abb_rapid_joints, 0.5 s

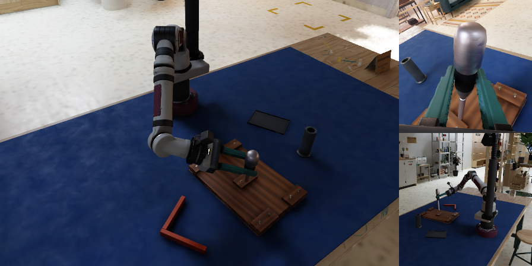R joints 34 61 71 51 92 45, 552 -92 166, 55 78 -30, 67 -63 -39, 29. Camera 923 -510 741, -63 42 -65, 55 83 1
MoveAbsJ [33.9,61.4,71.3,50.6,92.3,45.4], vmax, fine, tool0;
g_MoveTo 29.0;

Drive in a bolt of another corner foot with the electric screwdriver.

MoveAbsJ [26.9,56.4,74.5,70.2,71.4,38.9], vmax, fine, tool0;
g_MoveTo 0.0;
